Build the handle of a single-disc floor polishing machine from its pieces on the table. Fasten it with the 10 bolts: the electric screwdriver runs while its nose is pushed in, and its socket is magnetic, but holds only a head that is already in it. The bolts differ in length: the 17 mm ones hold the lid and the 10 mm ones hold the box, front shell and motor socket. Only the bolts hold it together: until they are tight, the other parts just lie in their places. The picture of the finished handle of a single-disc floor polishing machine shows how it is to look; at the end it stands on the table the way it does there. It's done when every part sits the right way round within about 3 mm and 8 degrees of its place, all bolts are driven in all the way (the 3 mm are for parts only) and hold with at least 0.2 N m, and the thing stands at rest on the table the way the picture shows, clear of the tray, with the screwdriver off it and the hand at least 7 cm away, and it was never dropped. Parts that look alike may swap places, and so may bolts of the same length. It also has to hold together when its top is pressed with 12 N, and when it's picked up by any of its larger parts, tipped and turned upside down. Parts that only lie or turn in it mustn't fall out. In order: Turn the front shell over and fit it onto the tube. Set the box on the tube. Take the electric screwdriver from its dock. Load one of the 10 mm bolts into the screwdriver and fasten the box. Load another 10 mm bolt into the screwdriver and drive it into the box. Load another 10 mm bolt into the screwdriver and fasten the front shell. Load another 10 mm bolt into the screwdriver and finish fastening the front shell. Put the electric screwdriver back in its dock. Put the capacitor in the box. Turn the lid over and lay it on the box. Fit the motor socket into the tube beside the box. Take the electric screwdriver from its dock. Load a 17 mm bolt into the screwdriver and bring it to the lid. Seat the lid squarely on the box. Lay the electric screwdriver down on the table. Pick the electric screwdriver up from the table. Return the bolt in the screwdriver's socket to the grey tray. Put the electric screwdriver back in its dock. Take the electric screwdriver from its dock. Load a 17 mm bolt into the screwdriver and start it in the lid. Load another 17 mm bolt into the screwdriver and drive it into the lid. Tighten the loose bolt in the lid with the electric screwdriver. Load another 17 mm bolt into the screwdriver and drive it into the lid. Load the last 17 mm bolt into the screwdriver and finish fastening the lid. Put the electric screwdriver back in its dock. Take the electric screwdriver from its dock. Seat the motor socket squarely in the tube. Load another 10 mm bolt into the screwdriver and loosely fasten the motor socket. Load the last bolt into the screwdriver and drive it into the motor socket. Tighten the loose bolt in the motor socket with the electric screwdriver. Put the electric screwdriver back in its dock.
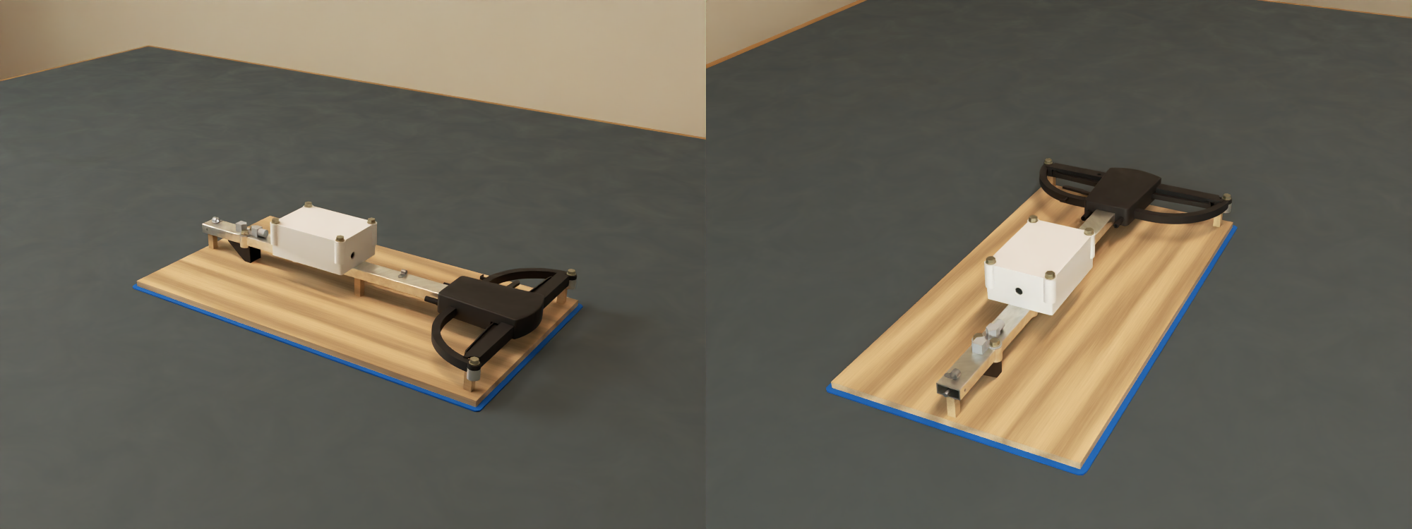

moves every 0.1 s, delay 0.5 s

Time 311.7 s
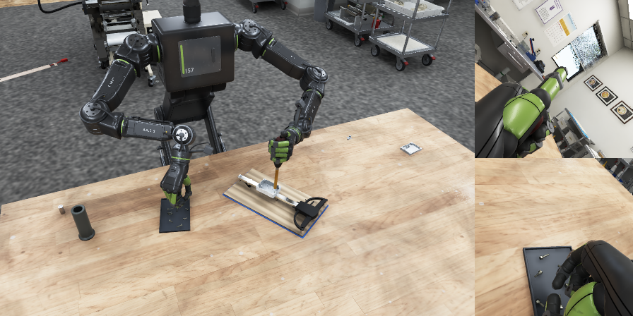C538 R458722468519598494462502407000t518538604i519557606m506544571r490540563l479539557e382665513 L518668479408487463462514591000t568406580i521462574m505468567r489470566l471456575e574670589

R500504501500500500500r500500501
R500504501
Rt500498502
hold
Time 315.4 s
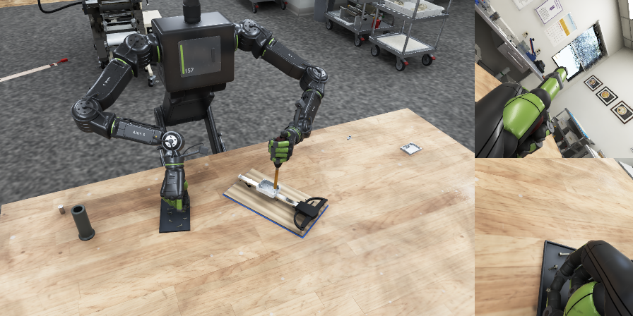C538 R458726469520598497483500401000t518541605i519553607m507545563r489543556l478542551e379666514 L518668479408487463462514591000t568406580i521462574m505468567r489470566l471456575e574670589

hold
R500497501 L499495501
R500494501 L499490501500500500500
R500489501499500500500e500493498 L498487499501499502500
R499486501498500499500 L495487496502499505500
R497484501495500497500 L488491492503498510500
R494485500491499495500t500505498 L483497488504497514500
R491486500488499493500 L480500486505497516500
R489487500486499492500 L480501485505497518500
R489487501485499492500 L480502485505497519500
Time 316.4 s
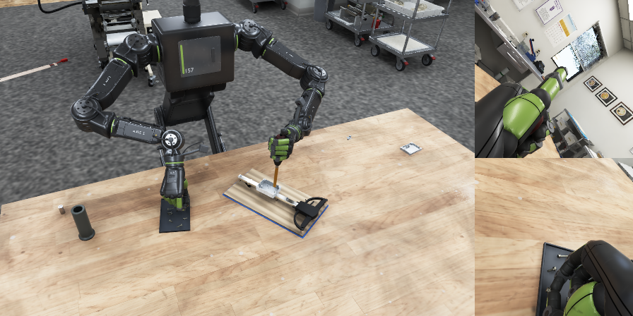C538 R458723469521598496483499401000t518541605i519553607m507545563r489543556l478542551e378664514 L518665478409485463461512591000t568406580i521462574m505468567r489470566l471456575e574670589

R490487501484499492500 L480503485505498518500
R490486500484499492500 L481503484505499518500
R490486500484499492500e485500511 L480503485505499519500
R490486500484500493500 L480502485504499519500
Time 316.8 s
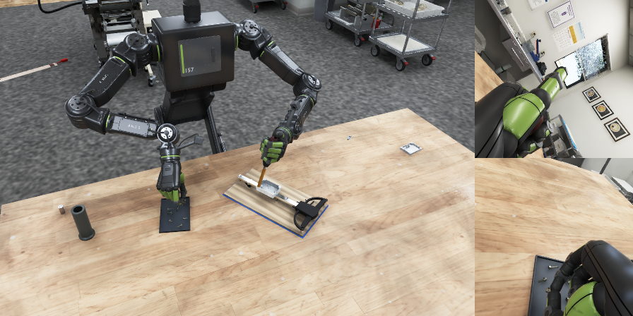C538 R455717468528594483483487402000t518541606i519554607m507545563r489543556l478542551e370663518 L511663472415468458457498590000t568406580i521462574m505468567r489470566l471456575e563682584

R491487500484500493500 L480502484503500519500
R494487500486499493500 L481501483503501519500
R497489500489499495500 L481501483503501519500
R503490499493500497500 L482501485502501518500i500500497
